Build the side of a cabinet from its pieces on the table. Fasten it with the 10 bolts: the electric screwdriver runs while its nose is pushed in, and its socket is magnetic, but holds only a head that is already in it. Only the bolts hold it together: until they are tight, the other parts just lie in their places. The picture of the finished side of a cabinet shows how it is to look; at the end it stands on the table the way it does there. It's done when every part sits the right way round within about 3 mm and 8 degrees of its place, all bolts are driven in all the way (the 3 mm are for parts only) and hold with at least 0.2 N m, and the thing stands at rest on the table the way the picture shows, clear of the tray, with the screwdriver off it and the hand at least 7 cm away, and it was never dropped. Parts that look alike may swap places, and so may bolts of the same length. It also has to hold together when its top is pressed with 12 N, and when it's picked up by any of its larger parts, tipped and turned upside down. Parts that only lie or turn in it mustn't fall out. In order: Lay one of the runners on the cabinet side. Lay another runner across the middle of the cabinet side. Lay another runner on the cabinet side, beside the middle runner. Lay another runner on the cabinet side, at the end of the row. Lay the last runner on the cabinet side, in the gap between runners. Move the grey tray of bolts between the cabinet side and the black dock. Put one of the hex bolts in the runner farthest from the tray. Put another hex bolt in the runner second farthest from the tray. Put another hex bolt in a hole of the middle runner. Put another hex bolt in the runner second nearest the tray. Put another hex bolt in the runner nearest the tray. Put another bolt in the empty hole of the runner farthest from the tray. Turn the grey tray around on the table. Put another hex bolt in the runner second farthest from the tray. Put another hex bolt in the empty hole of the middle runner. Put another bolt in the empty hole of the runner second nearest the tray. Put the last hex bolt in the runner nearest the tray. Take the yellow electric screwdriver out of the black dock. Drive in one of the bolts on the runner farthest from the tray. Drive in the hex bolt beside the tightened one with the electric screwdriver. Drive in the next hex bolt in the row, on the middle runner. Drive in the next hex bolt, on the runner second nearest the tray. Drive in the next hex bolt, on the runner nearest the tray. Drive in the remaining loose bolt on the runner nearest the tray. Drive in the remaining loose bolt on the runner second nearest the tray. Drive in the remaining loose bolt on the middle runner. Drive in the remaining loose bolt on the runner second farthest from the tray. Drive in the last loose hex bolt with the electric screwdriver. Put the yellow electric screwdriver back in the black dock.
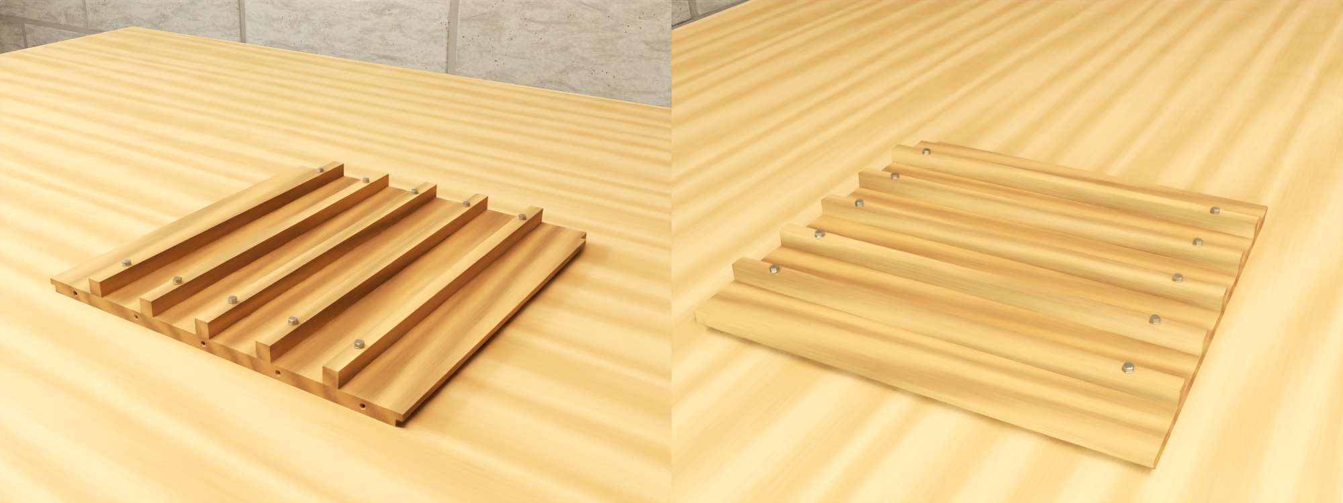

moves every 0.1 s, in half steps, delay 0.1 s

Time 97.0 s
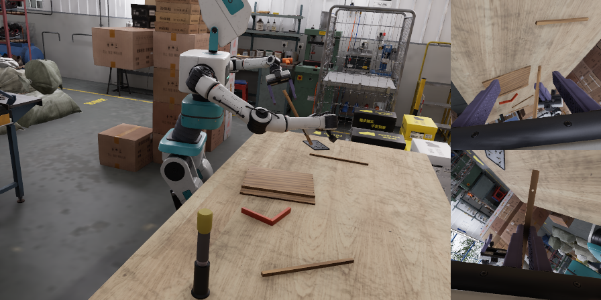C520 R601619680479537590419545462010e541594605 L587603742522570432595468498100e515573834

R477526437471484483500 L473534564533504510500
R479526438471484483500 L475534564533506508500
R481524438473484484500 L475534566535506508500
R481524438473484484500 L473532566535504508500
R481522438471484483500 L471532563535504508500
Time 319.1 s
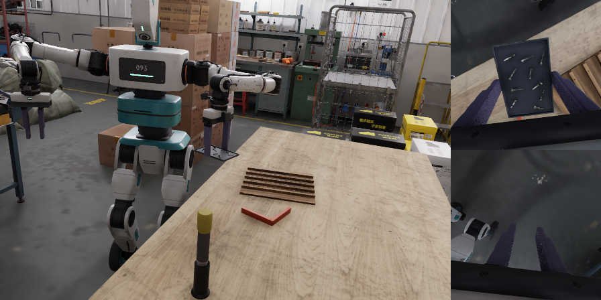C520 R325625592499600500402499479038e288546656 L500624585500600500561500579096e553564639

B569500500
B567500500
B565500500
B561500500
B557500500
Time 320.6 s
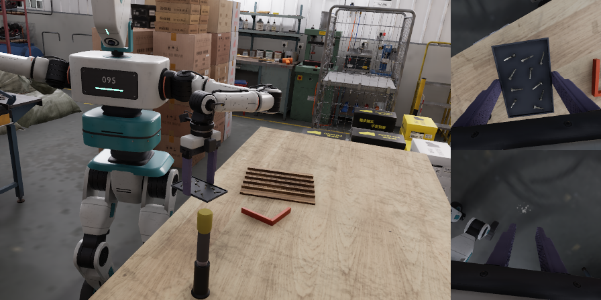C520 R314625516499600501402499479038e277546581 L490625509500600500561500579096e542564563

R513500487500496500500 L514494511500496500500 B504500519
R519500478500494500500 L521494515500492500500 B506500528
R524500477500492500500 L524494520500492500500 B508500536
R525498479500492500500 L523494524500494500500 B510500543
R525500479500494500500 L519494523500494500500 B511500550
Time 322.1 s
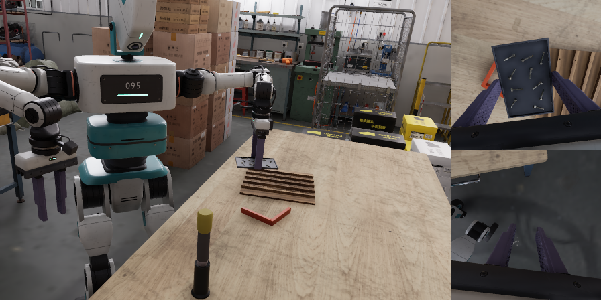C520 R406625457499600500443500418038e337542483 L539625572500600500491500600096e539559647

R496500501 L499494498 B517501576
R490500500 L497494493 B516501573
R486500497500502500500 L498494489500502500500 B515501569
R484498498500504500500 L501494488500504500500 B513501564
R482498498500504500500 L502494484500504500500 B512500558
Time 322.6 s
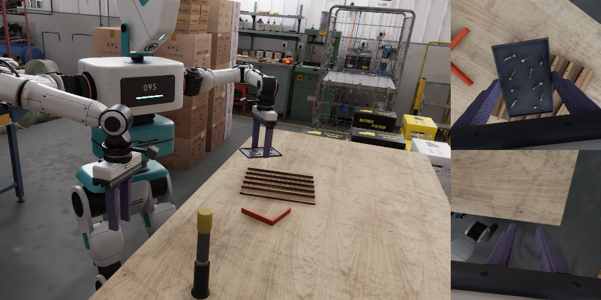C520 R448625453499600500468500405038e375542458 L545625600500600500464500593096e524560673

R477500495500504500500 L503492478500506498500 B511500551
R474500490500506500500 L504492474500506498500 B509500544
R473500492500508500500 L506494473500506500500 B508501536
R471500493500508500500 L508494473500506500500 B506501528
R468502488500506500500 L509494471500508500500 B504500519
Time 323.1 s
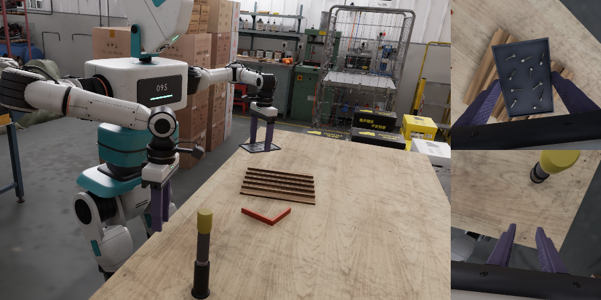C520 R471625455499600500481500402038e397543448 L545624614500600500451500587096e516562683

R464500486500506500500 L506494466500508500500 B502500510
R464498486500508498500 L506492466500508498500
R470500489500508500500 L507494471500506498500
R479500495 L505494479498504500500
R488500497500502500500 Le508494494
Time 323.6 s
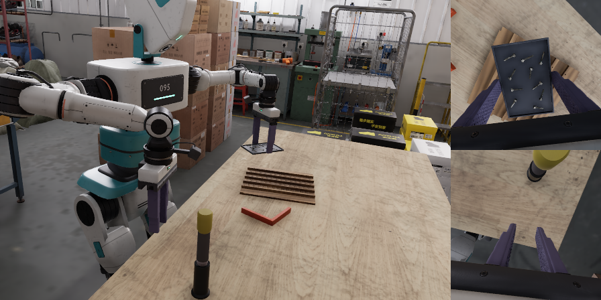C520 R467625453499600500478500403038e394546447 L548625609500600500454500589096e521565679

L499494496
hold
L500494500
hold
R498500500
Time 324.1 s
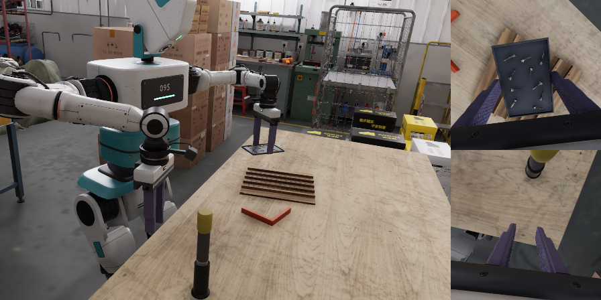C520 R466625452499600500477500403038e392546447 L548625608500600499455501589096e522564679

L498494500
R500500500
L500494500
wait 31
L497494495500498500500
L495496487500492500500
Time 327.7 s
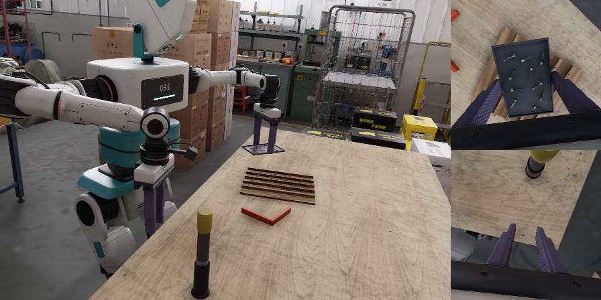C520 R466625452499600500477500403038e392546447 L548624608500600500455500589096e522564679

L495500476500486500500
L494502466500480500500
L489504457500476500500
L487504450500472500500
L484506443500468500500
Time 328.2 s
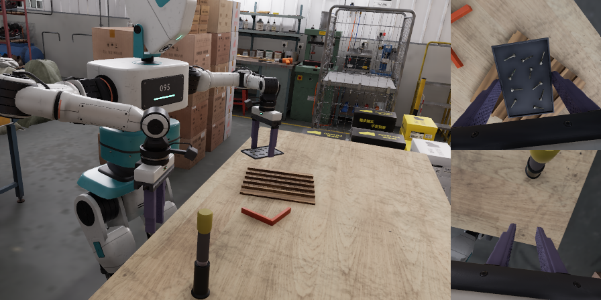C520 R466625452499600500477500403038e392546447 L547626601500600500442500581096e527566673

L485506439500466500500
L485506439498464500500
L485506439499462498500
L483506439500462500500
L484508437500464500500
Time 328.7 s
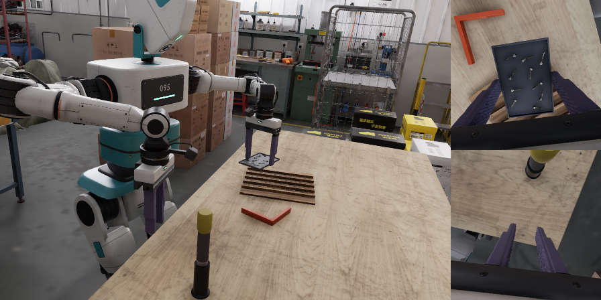C520 R466625452499600500477500403038e392546447 L543630584501600499418501557096e536571659

L486510437500464500500e522510439
L483508439498464500500
L484506437498464500500
L484506437500464500500
L486506437500462500500
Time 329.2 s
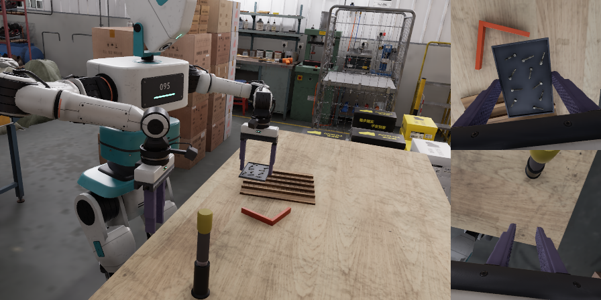C520 R466625452499600500477499403038e392545447 L539634567501600500403501525096e542575642

L483506439498462500500
L483506439498464500500e506508438
L484506435500464500500
L487506433500464500500
L486508435498464500500
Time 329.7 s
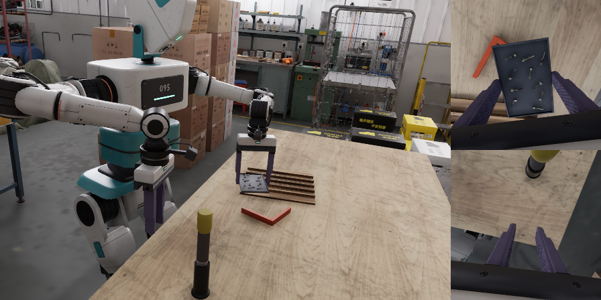C520 R466625452499600500477500403038e392547447 L535637550501600500401501489096e544579623

L485512439498462500500
L485510439500462500500
L486508437500464500500
L483506439498464500500
L483506441499464498500e482502443
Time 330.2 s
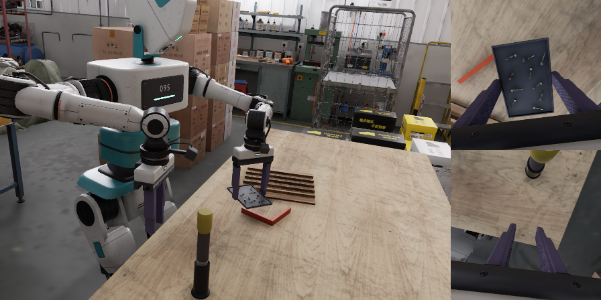C520 R466625452499600500477500403038e392546447 L531641532500600501411501454096e541582605

L485506439499464498500
L485506441498466500500
L485510447498468500500
L490512455500472500500
L492514463500478500500
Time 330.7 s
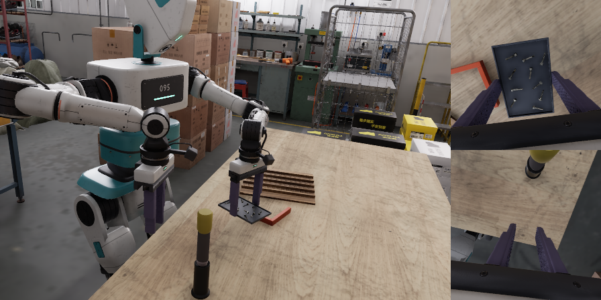C520 R466625452499600500477500403038e392546447 L527645516501600501432501427096e535584590

L494518472498484500500
L496522481498488500500
L498526489
L499528494500498500500
L498530500e494508499
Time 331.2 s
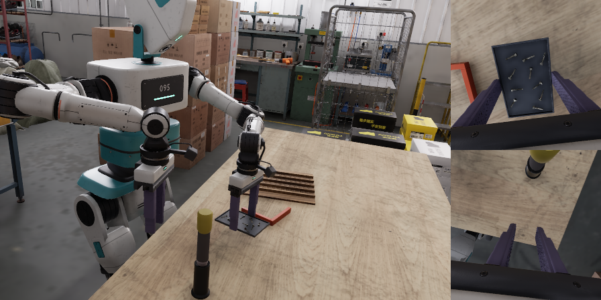C520 R466625452499600500477500403038e392546447 L526652509501600501443501418096e530587583

L498528501
L500524500
L498520500
L498514500
L500510502
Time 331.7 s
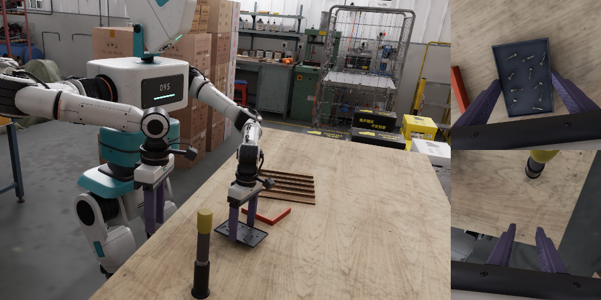C520 R466625452499600500477500403038e392546447 L526661509501600501444501417096e528590583

L500504500
hold
L498494500
hold
hold
